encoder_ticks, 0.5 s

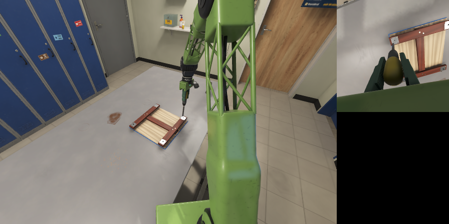R joints 0 33 108 2 47 128, 769 3 182, -14 3 -99, -76 64 12, 34. Torso joints 580. Base. Head -5 42. Camera 23 187 748, 74 -7 -67, -9 -100 0
2052,2427,3275,2072,2578,3504,34,580,0,0,2048,1990,2526

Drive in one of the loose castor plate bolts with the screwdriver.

2040,2411,3310,2039,2518,3543,22,580,0,0,2048,1992,2527
